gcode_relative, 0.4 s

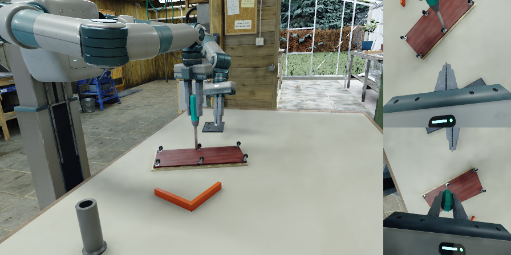R 578 -25 918, 0 0 -100, 96 -28 0, 28. L 620 134 831, 3 -39 -92, -96 25 -14, 2. Base. Camera 882 -897 1156, -33 89 -30, 94 33 -5

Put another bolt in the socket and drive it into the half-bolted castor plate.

T1 G91 G1 X5.7 Y7.6 Z-0.3 A-3.1 B2.0 C-0.3 S0.2
T2 G91 G1 X24.1 Y-78.7 Z4.1 A-17.7 B8.9 C6.1 S0.4
